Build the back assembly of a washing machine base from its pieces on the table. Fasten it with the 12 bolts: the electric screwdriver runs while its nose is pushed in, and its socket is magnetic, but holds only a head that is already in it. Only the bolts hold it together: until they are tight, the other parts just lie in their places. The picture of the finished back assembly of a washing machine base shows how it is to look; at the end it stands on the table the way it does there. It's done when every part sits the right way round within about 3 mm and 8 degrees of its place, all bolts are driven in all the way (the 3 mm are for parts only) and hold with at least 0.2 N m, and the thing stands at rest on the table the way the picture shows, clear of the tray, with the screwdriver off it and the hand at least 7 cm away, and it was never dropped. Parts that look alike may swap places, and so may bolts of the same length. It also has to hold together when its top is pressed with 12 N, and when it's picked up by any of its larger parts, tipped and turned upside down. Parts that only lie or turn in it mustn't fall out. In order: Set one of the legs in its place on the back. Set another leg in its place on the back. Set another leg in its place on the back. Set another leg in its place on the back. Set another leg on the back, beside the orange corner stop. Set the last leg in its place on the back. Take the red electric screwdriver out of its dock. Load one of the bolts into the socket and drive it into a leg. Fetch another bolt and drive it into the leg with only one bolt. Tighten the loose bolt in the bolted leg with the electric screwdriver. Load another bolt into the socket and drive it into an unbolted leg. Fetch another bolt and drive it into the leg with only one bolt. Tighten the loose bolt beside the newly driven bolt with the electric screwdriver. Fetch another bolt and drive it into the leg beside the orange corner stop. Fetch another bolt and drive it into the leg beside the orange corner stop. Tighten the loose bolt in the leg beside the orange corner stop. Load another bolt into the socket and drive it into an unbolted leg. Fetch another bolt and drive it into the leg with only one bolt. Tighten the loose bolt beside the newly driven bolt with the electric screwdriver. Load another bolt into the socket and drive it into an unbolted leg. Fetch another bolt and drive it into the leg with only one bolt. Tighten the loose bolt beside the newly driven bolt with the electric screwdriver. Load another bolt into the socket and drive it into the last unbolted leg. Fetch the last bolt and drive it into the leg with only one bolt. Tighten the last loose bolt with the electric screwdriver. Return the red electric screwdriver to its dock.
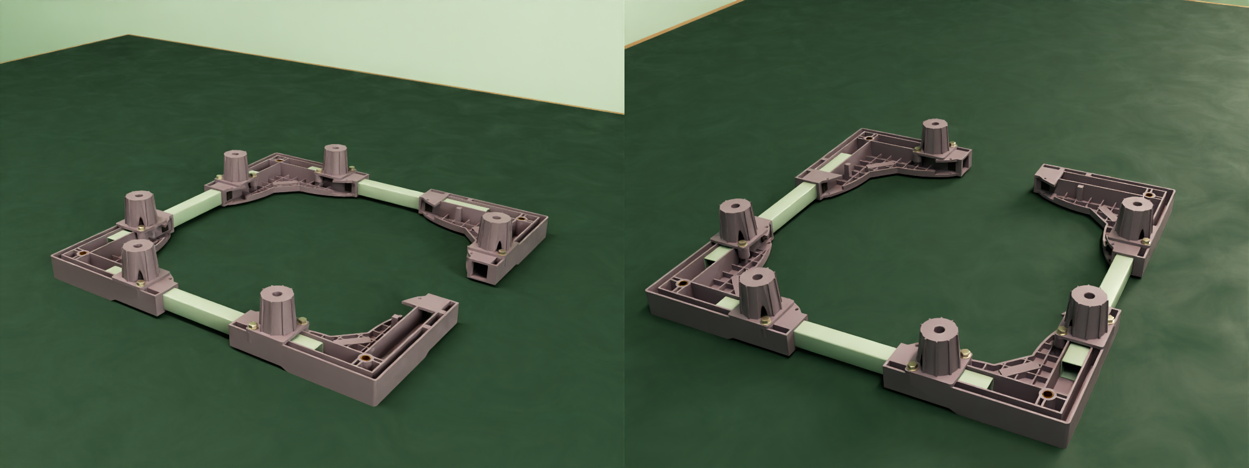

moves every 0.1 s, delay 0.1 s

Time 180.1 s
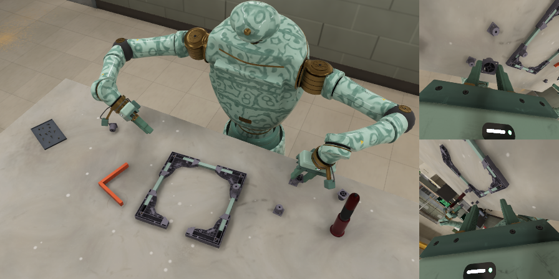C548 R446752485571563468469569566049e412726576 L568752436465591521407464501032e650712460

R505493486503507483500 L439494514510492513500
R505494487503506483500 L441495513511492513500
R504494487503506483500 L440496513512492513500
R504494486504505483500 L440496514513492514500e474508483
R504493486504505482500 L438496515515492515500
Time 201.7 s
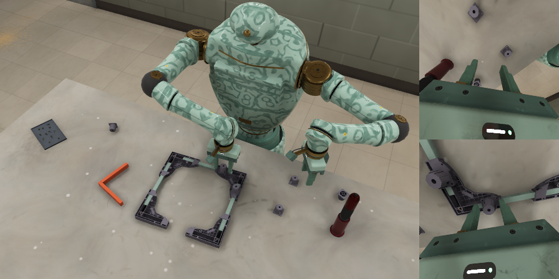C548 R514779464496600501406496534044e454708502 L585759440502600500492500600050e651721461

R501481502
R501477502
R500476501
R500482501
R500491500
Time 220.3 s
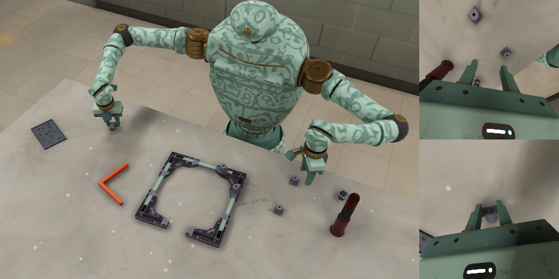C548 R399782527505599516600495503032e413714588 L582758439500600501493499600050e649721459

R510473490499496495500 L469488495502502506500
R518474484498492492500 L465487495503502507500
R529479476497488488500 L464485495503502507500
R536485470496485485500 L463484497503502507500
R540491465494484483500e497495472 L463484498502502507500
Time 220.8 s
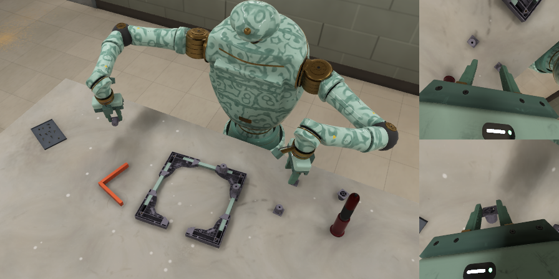C548 R408770518516598514597482516032e412712582 L565752437489599506496493600050e636722450

R543493462493483481500 L462485498501502506500
R544492462491483481500 L462485498501503505500
R545492461490484482500 L463486499501503505503
R545491460489484482500 L464486501501502505500e469501490
R545490460488484482500 L464486502500502505495
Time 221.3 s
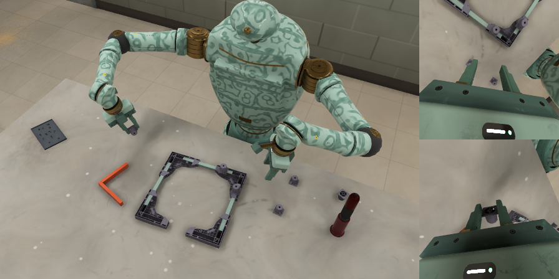C548 R431766499543590510577458548032e412712565 L545744436480598510501490599053e619720444

R544490461486485483500 L464486502500502505500
R544489462485486483500 L464485503499502504500
R545489462485486483500 L465484504499502504500
R545489462484487483500 L465484504499502503500
R544489461483488483500e510512470 L466485504498501503500
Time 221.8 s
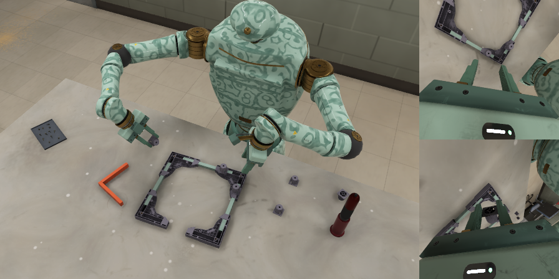C548 R453760478566575506546454576032e415718548 L527737437474596511506490599048e603717441

R544488460482489484500 L467485505497501503500
R543488460481490484500 L468486506497501503500
R543489460480491484500 L468486506497501503500e470495503
R542490460480492485500 L469488506497501503500
R542490461480493486500 L471491505497501503500
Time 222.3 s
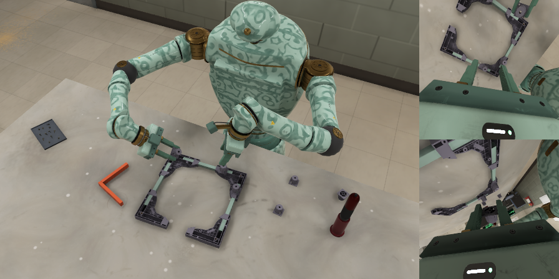C548 R476754458584554500518473595032e424725531 L509730439470595507508495600048e586713441

R538491465481495487500 L475498505497501503500
R531492471484496489500 L480505504
R521494480488498492500 L486511504498500501500
R514497487492499495500 L491514502
R506499494496500497500 L495513502
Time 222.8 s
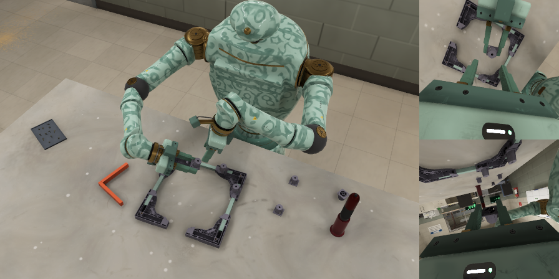C548 R492750443593536495506497600032e434732520 L498732441468595504510499600048e579715443

R502500498499500499500 L497509501
hold
hold
hold
hold
hold
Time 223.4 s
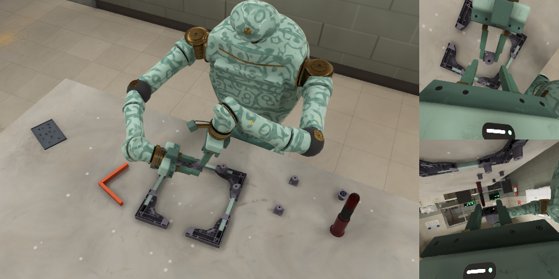C548 R493750442594535495506499600032e435732519 L497735441468595504509499600048e578717443

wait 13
L500500501
L500502501
L499504500
L498507500
L497510501
L496514501
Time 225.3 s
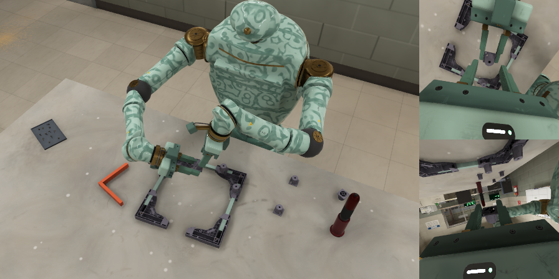C548 R493750442594535495506499600032e435732519 L496738441468595504510499600048e578719443

L496515501501501500500e495514502
L496514502
L496512502500500500500
L496509502
L497507502
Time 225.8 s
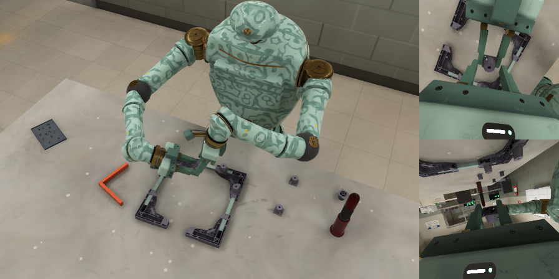C548 R493750442594535495506499600032e434732519 L494745442468595505510499599048e576725444

L499504501
hold
hold
L501499500500500500492
L500500500
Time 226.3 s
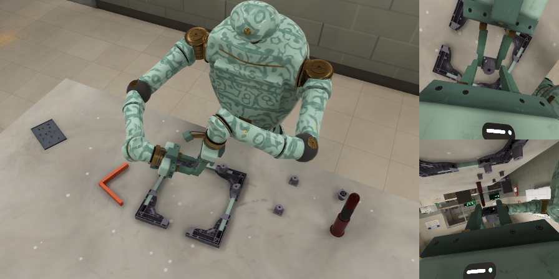C548 R493750442594535495506499600032e434732519 L493746442468595505510499599040e576726445

hold
hold
L500500501500500500487
hold
L500499500500500500486
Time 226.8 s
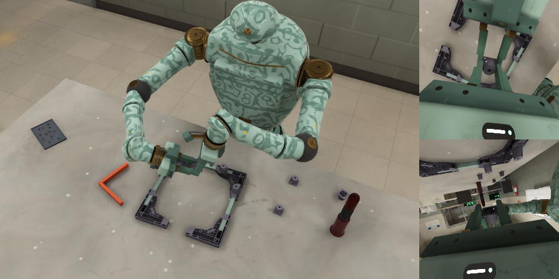C548 R493750442594535495506499600032e434732519 L493747442468595505510498599027e576726445

L501499500
hold
hold
L500499501500500500490
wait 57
R500499500500500500518
hold
hold
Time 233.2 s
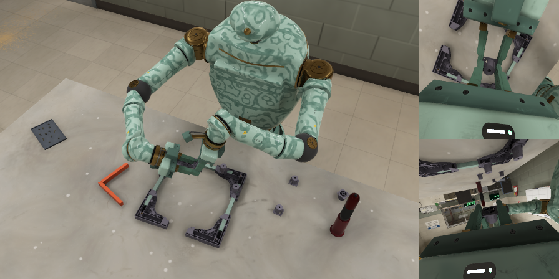C548 R493750442594535495506499600050e434732519 L493747442468595505510498599025e576726445

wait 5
R499499501
R495497502 L501499500
R490495503 L501497500
R483493506499499502500 L502494500
R477493510498499504500 L503492501
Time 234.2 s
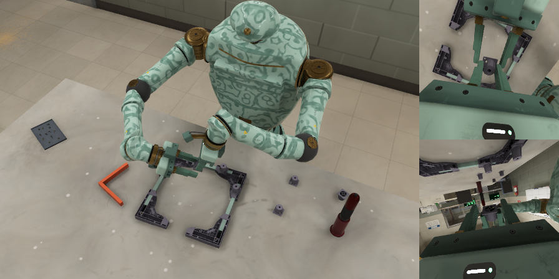C548 R490749442594535495506499600050e433731521 L493746442468595505510498599025e576725444

R472496519495497508500 L503493504499501498500
R470501529492495513500 L501496510499502497500
R469504540488492519500 L497504519498504495500
R469507548486489524500 L494513526497505493500
R468509551486487526500 L490522534497507491500
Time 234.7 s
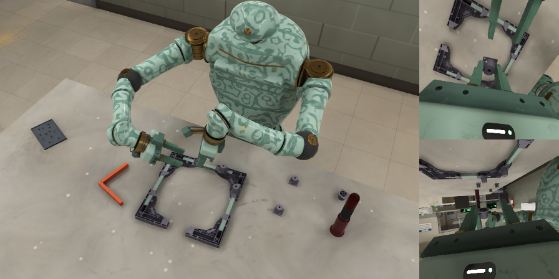C548 R475749456583555496496514599050e421723536 L493746447473596504514500599025e573722445

R467510551488485527500 L488527539497508490500e473505512
R467510551489483527500 L487530541497508489500
R466510551490482527500 L488530540497508489500
R465510551491481527500 L489529537498507490500
R464509550493480527500 L491527533499507491500
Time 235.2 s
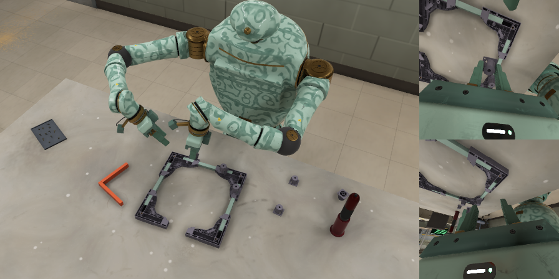C548 R457755482550587499459524588050e413714558 L487760466492600501528501596025e558725452

R465508549495479526500 L494526525499505494500
R466507548497479526500 L496526517499503496500e488517512
R469506544499481523500 L498523508500502498500
R474505538500484520500 L499517503
R481504528501488515500 L499512501
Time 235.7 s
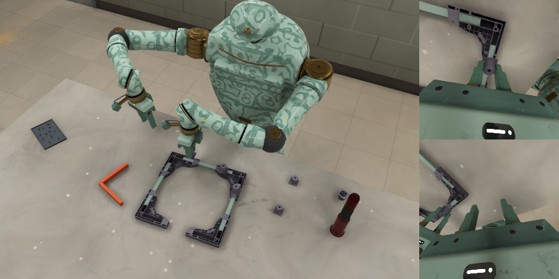C548 R440758506509600501425506566050e412710577 L484773475502600500534499594025e552732458

R488502519501491510500 L500508500
R494501509501495505500 L500504499
hold
hold
R501499501
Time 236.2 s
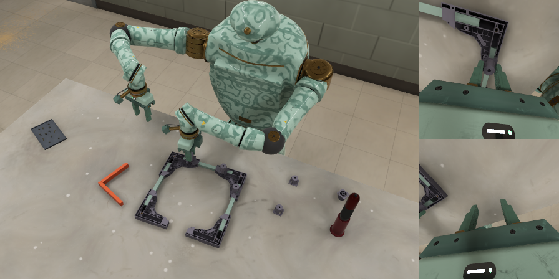C548 R435759513496600502418495558050e412709581 L484777475501600500534500594025e553733458

hold
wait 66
L500500501
L501502501
L501503501
L502504501500500499500
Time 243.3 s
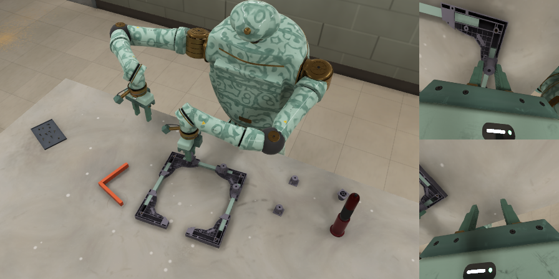C548 R436759513496600502419495558050e412709581 L484777476501600500534500594025e553734458

L502504501
L501505501
L501504500
L501503500
L501502500
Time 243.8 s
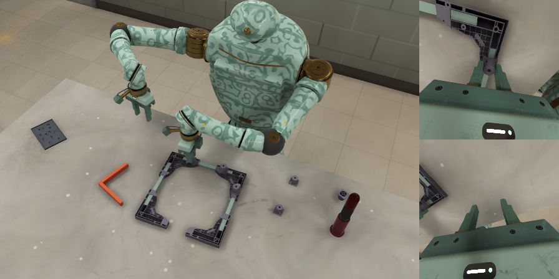C548 R436759513496600502419495558050e412709581 L485780476502600500534499594025e553735459

L501502501
L501502501
L500502501
L500499500
hold
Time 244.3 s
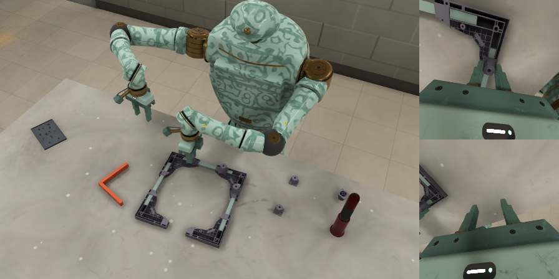C548 R436759513496600502419495558050e412709581 L485780476502600500534500594025e553736459

hold
hold
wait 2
L501500501500500500515
hold
hold
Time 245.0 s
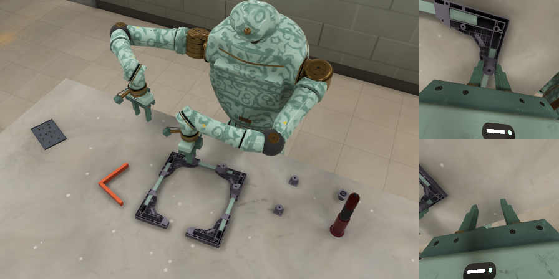C548 R436759513496600502419495558050e412709581 L485780476502600500534499594040e553736459

L500499500
L500499500500500500503
hold
L500497501
L500492501
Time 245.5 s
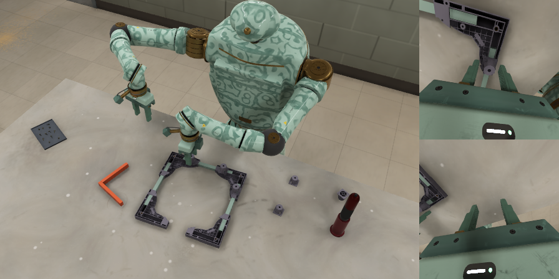C548 R436759513496600502419495558050e412709581 L485780476502600500534499594043e553735459

L501486501
L501481501
L500479501
L500478500
L500482500
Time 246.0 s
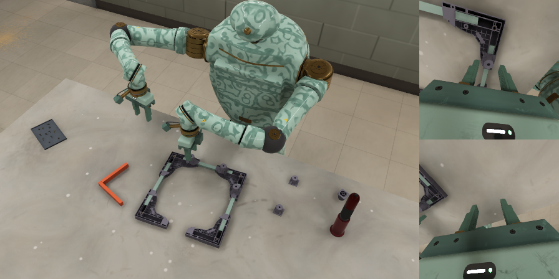C548 R436759513496600502419495558050e412709581 L485772476502600500534499594043e552728457

L501490500
hold
hold
hold
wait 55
L501500500500499500500
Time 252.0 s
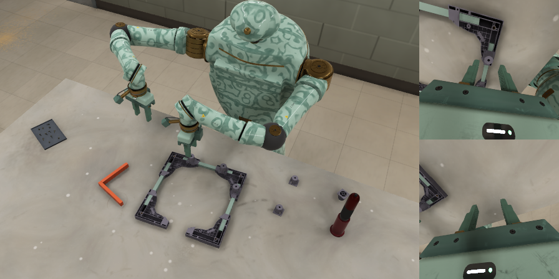C548 R436759513496600502419495558050e412709581 L485768476502600500534499594043e552726457

L504499498503496501500
L508499496507491501500
L515498493512485502500
L521497489517479503500e534514483
L528496483520473503500
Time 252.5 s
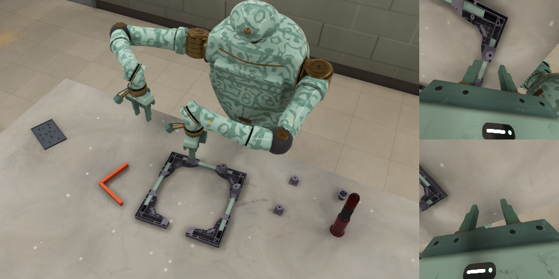C548 R435759513496600502419495558050e412709581 L490768473498599516514484598043e561729451

L534496478522469503500
L538495474521467501500
L541495472519468499505
L545495471517469498500
L547497473515471497500e562506497
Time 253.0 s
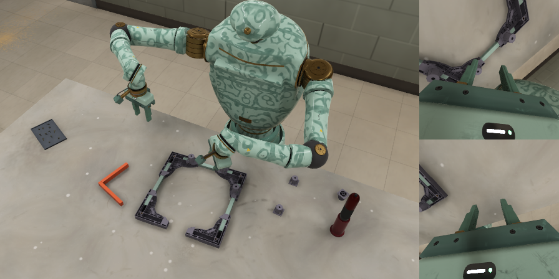C548 R436759513496600502419495558050e412709581 L510766461478588543462452579048e592734444

L549497475512472496500
L549498477511473494504
L550497478509474493500
L550498479508476493500
L552499482507477493500
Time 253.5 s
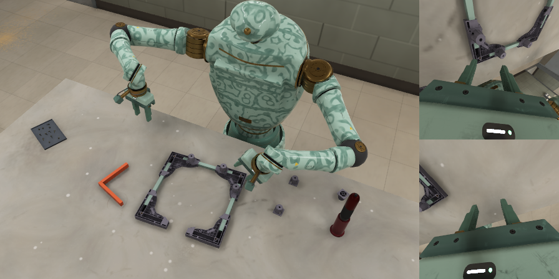C548 R436759513496600502419495558050e412710581 L536764449464582544427446542052e623732447

L554499485506477492500
L556499488505478491500
L557499489504478491500
L557500490503479490500
L557500492503479489500
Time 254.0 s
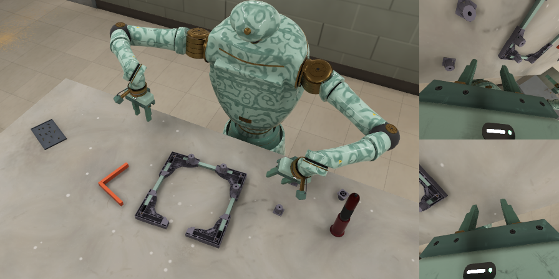C548 R436759513496600502419495558050e412710581 L564764442460585535410456504052e648724459

L557500494502479488500
L558500495500479487500
L559500496499479486500
L560499497497479484500
L560499497495479482500
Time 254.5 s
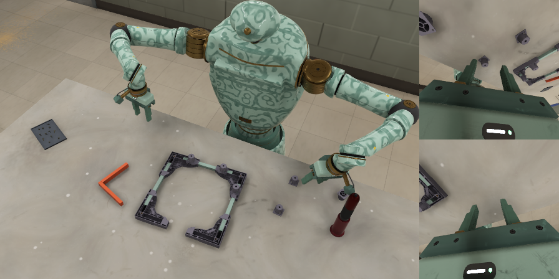C548 R436759513496600502419495558050e412710581 L594764440470593521408477467052e664714477

L559500497494479481500
L552503498493481481500
L542507498493484483500
L530511498494488486500
L519513498496492491500
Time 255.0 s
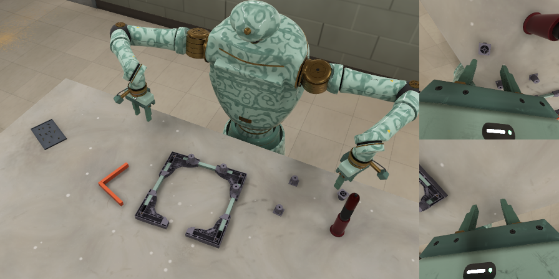C548 R436759513496600502419495558050e412710581 L618767438495600504420498441052e670708489

L509512499
L503509500499499498500
L500505501
hold
hold
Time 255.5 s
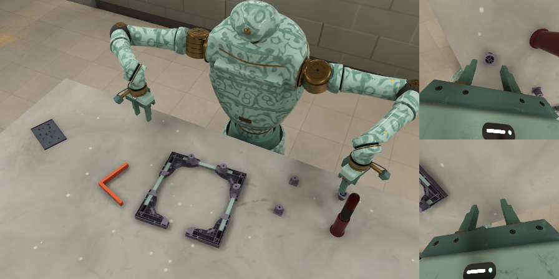C548 R436759513496600502419495558050e412710581 L620771438499600501422500438052e670708489

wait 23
L500503500
L500506500
L500510501
L500513501500499500500
L499515501
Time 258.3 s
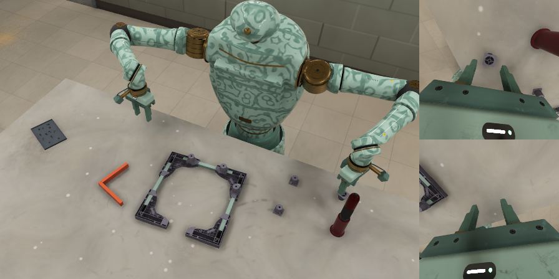C548 R436759513496600502419495558050e412710581 L620774438499600502422500438052e670708488

L500515500
L500514501
L500511501
L500508500
L500505500
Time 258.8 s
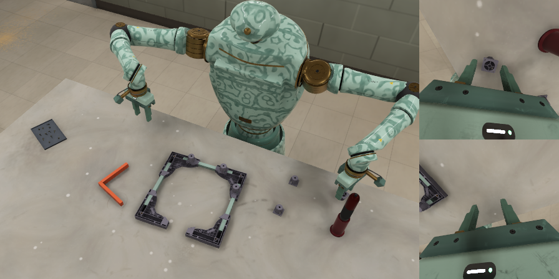C548 R436759513496600502419495558050e412710581 L620781438499600502422501437052e670709487

hold
hold
L501499500500500500487
hold
L500499500
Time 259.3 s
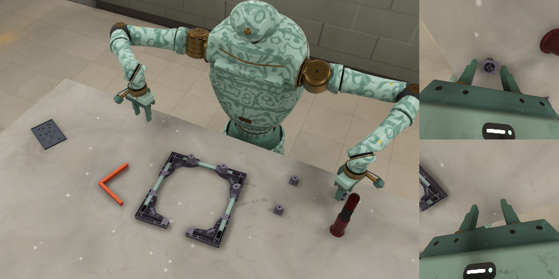C548 R436759513496600502419495558050e412710581 L620782438499600502422501437039e670709487

L500499501500500500487
hold
L500500500
L500500500500500500490
L500500500500500500490
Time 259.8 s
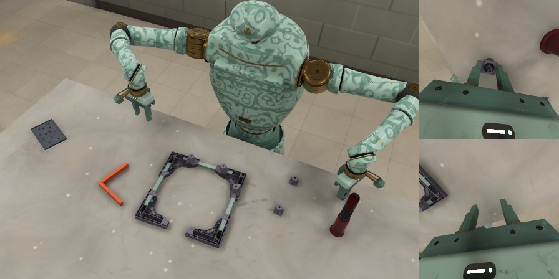C548 R436759513496600502419495558050e412710581 L620782438499600502422501437032e670709487

L500499501500500500490
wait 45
L500499500
R501499498499500498500 L500495500
R502499496498501496500 L500489500
R503498492497502493500 L499481500500500501500
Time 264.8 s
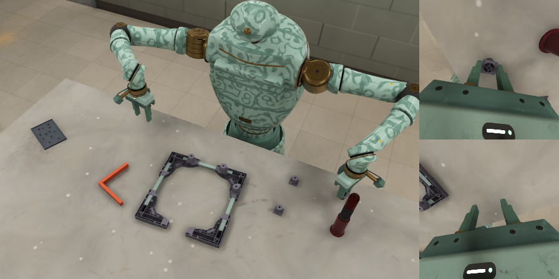C548 R436759512499600501419498558050e412710581 L620780438499600502422501437032e670709487

R505497489495503490500 L495475500501499502500
R506496486494503488500 L486473500502498505500
R507496484494503486500 L474476498503498508500
R507496484494503485500 L461482497505497511500
R507496484493504485500 L452488496507496514500
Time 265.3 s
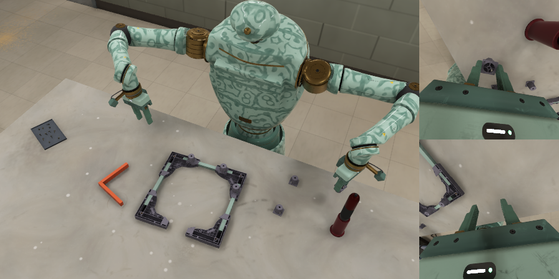C548 R439757505520598492424521562050e412711581 L609768437488599506425495434032e668710484

R507496484493504485500 L445491496508495517500
R507495484494503485500 L442492496509495518500
R507495484494503485500 L440492498509495517500
R506495484494503485500 L440493500510494516500e480513475
R506494484494503485500 L440492502511494516500
